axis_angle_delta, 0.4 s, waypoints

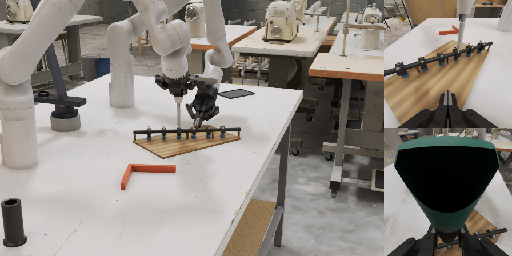R 408 13 931, -19 74 -64, 97 26 1, 30. L 436 137 789, 1 -82 -58, -100 -1 -1, 0. Camera 946 -1486 1326, -30 90 -31, 95 32 1

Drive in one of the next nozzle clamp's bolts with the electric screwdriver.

right position: 0.1 -0.3 -0.2; rotation: -0.96 0.22 -0.15 0.7; gripper: 0.0
left position: -0.2 0.0 -1.1; rotation: 0.93 0.36 0.11 1.1
